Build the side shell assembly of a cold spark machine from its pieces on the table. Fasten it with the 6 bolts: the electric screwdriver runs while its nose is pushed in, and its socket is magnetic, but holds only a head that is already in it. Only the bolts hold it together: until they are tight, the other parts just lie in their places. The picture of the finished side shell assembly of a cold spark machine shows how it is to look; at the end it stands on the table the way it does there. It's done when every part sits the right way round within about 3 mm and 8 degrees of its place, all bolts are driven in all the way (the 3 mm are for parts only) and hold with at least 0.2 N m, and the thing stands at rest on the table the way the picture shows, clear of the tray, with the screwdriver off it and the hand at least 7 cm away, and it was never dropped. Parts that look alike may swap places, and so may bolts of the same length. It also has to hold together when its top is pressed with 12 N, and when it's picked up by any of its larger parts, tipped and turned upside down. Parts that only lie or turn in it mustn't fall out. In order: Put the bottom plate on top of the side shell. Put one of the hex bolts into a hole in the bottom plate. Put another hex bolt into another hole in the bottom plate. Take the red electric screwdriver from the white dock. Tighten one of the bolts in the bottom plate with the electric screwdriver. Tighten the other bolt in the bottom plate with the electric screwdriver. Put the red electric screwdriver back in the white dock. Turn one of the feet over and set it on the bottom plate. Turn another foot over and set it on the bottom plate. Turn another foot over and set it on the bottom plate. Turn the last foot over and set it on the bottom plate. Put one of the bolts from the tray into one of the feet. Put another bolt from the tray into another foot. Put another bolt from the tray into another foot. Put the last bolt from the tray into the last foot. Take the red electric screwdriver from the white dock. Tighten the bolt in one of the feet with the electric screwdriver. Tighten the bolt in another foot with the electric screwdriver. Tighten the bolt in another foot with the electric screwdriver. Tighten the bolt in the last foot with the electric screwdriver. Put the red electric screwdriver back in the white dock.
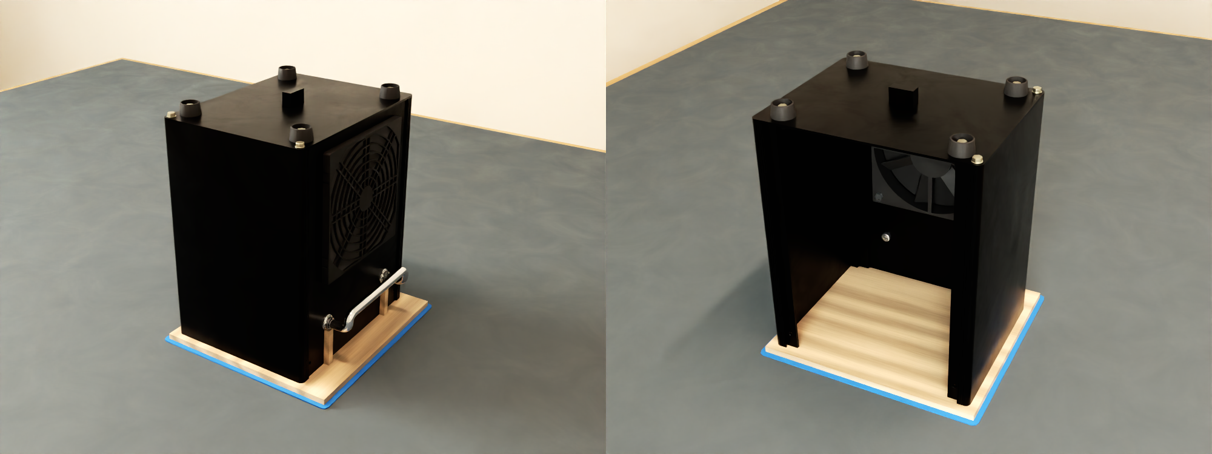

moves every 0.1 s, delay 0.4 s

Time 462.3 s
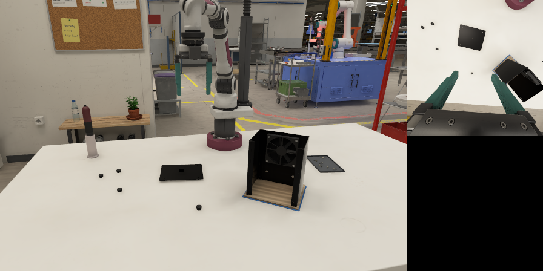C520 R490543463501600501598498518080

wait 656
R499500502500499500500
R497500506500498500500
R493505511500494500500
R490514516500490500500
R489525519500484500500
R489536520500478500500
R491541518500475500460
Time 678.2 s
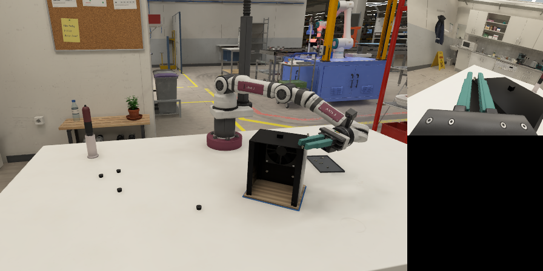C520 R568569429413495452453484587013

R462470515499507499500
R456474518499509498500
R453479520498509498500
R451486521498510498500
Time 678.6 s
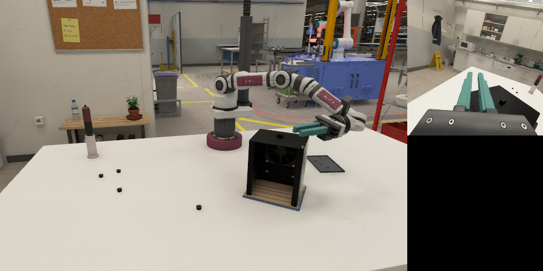C520 R560558431411495455456485589013

R450491521498511498500
R449494522498512497500
R450496523498512497500
R451497524498512497500
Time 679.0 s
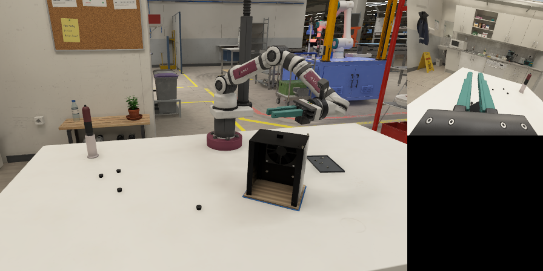C520 R539549439406497466467488594013

R451499525498512497535
R450500524498513498500
R449500524498513498500
R450501524498513497500
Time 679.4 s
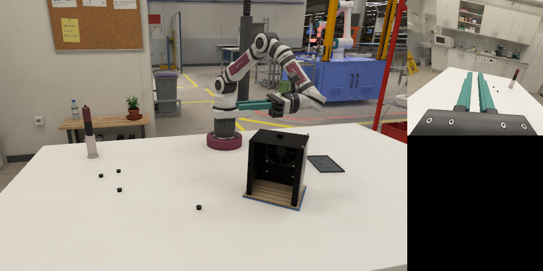C520 R517547449402500481481492598013

R451502524498513497500
R451501525498513497500
R451500526498513497500
R452500525498512497500
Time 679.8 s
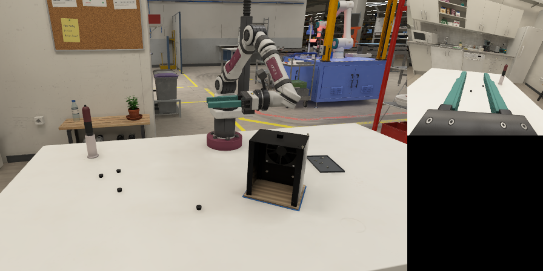C520 R495547459400504499499496600048

R452500524498512497500
R452499523497513497500
R453500523497513497500
R453500523498512497500
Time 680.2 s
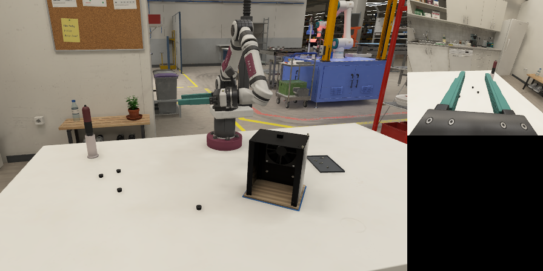C520 R474547471402508517517498599048

R452500522498511498500
R451499523498511498500
R450499523498511497500
R451500523498511497500
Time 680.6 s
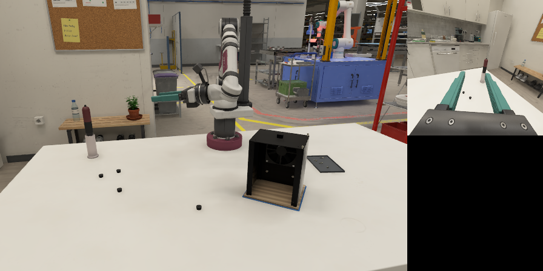C520 R453547481407514535535501594048

R452501523498511498500
R452504523498510498500
R452509523498510498500
R453514523498510498500
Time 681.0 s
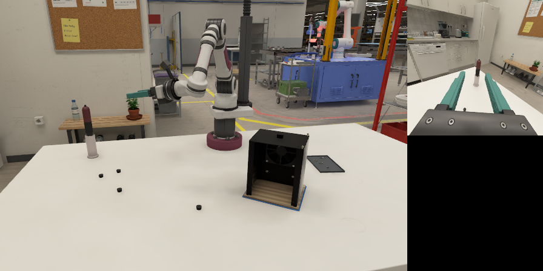C520 R431546491416519550551501586048

R456519522498509498500
R459525521498508498500
R462530521499508498500
R466536520499508499500
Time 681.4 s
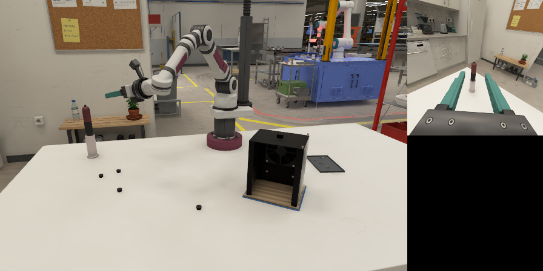C520 R410550502426523563565502576048

R469540519498507499500
R473544518498506498500
R476544517499505498500
R480539515499504499500
